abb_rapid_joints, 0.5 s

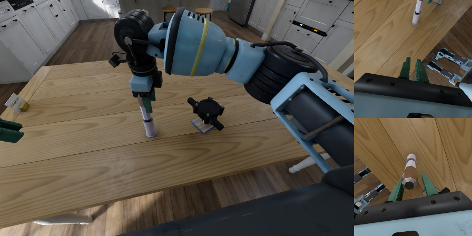R joints 121 8 -79 78 -92 101 -4, 541 4 943, 1 0 -100, 96 -29 1, 46. L joints 99 63 -32 128 -74 101 5, 403 254 1050, 21 -37 -91, -87 -50 0, 15. Torso joints 357. Base. Head -12 50. Camera 206 -16 1254, 63 -13 -77, -21 -98 0
T_ROB_R: MoveAbsJ [120.9,8.3,-79.1,78.0,-91.9,100.6,-3.6], vmax, fine, tool0;
T_ROB_R: g_MoveTo 46.0;
T_ROB_L: MoveAbsJ [98.8,62.9,-31.6,128.4,-74.5,101.0,5.3], vmax, fine, tool0;
T_ROB_L: g_MoveTo 15.2;
Set_torso [357.4];
Set_base [0.0,0.0,0.0];
Set_head [-11.9,50.1];

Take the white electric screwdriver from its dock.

T_ROB_R: MoveAbsJ [119.8,5.5,-80.2,74.8,-93.2,99.1,-4.2], vmax, fine, tool0;
Set_base [-0.1,0.2,0.0];
